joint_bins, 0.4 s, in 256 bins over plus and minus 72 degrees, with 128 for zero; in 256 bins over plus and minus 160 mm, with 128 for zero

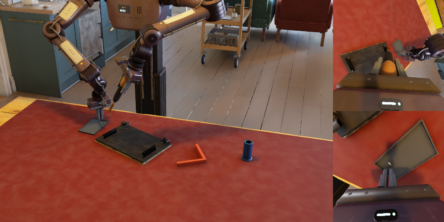R joints 50 29 -105 87 -61 -30 -81, 297 -136 28, -11 -9 -99, 73 -69 -1, 4. L joints 90 47 -108 107 -47 10 -72, 458 73 295, 0 -50 -87, -67 -65 37, 34. Torso joints 897. Base. Camera 1922 746 1007, -85 -27 -46, -30 95 -1

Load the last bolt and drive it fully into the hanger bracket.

138 132 112 135 148 130 79 35 128 128 128 128 128 128 128 0 129 128 128 128
